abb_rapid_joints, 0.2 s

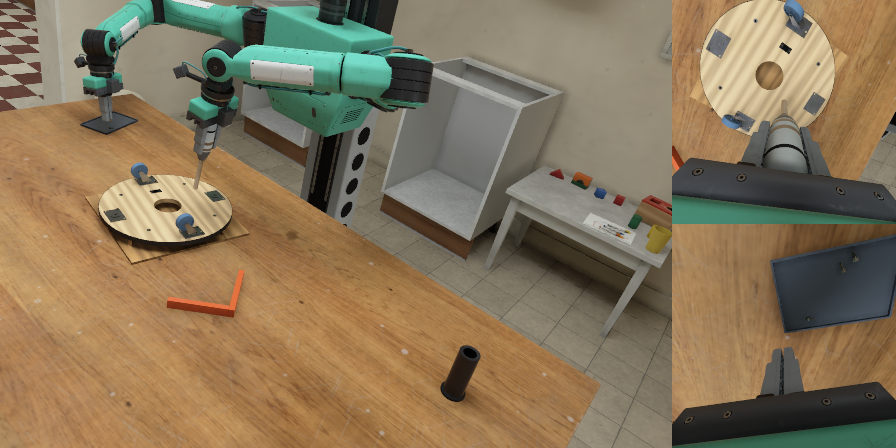R joints 79 75 -87 110 -89 79 -75, 506 -403 62, 0 14 -99, -94 -34 -4, 2. L joints 114 37 -109 103 -68 73 -18, 570 121 212, 1 -18 -98, -98 -19 3, 35. Torso joints 536. Base. Camera 1305 999 752, -71 -47 -52, -63 75 19
T_ROB_R: MoveAbsJ [78.6,74.6,-86.7,110.4,-89.4,79.5,-75.2], vmax, fine, tool0;
T_ROB_R: g_MoveTo 1.6;
T_ROB_L: MoveAbsJ [114.1,36.7,-109.1,103.3,-67.9,72.7,-17.9], vmax, fine, tool0;
T_ROB_L: g_MoveTo 34.9;
Set_torso [536.4];
Set_base [0.0,0.0,0.0];

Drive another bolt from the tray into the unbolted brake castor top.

T_ROB_R: MoveAbsJ [77.3,73.1,-85.1,113.2,-84.5,75.3,-68.5], vmax, fine, tool0;
T_ROB_R: g_MoveTo 0.0;
T_ROB_L: MoveAbsJ [114.3,37.9,-107.8,109.6,-65.4,64.2,-4.4], vmax, fine, tool0;
T_ROB_L: g_MoveTo 0.1;
Set_base [-0.1,-0.1,0.0];
